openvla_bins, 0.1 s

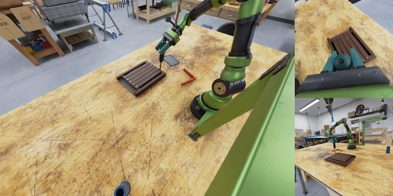R 75 -304 622, -70 63 34, -41 -74 53, 41. Camera 536, 0 -57 -82

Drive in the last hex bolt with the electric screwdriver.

128 128 128 128 128 128 86
